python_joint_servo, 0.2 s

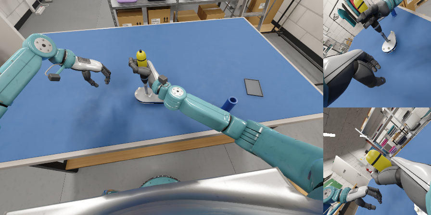R joints 41 18 -56 96 137 17 -10, 565 68 962, 24 96 10, 97 -24 0, 0, tips 35 65 102, 20 37 70, 6 36 69. L joints 67 36 -51 73 86 -72 -47, 591 201 863, 0 -1 -100, -35 94 -1, 30, tips 15 -25 125, 21 -69 125, 4 -70 125. Torso joints 256. Base. Head -8 58. Camera 157 -10 1296, 52 -7 -85, -14 -99 0
right.servo_j([0.708, 0.322, -0.977, 1.676, 2.394, 0.294, -0.173])
right.gripper.move(0.000)
right.move_thumb(0.035, 0.065, 0.102)
right.move_index(0.020, 0.037, 0.070)
right.move_middle(0.006, 0.036, 0.069)
left.servo_j([1.173, 0.635, -0.887, 1.271, 1.505, -1.251, -0.814])
left.gripper.move(0.030)
left.move_thumb(0.015, -0.025, 0.125)
left.move_index(0.021, -0.069, 0.125)
left.move_middle(0.004, -0.070, 0.125)
torso.move(0.256)
base.move(0.000, 0.000, 0.000)
head.move(-0.141, 1.013)

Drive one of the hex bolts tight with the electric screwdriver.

right.servo_j([0.695, 0.314, -0.968, 1.658, 2.375, 0.279, -0.169])
right.move_thumb(0.034, 0.075, 0.096)
right.move_index(0.022, 0.045, 0.054)
right.move_middle(0.006, 0.046, 0.057)
left.servo_j([1.173, 0.633, -0.887, 1.268, 1.505, -1.252, -0.815])
left.move_thumb(0.015, -0.024, 0.125)
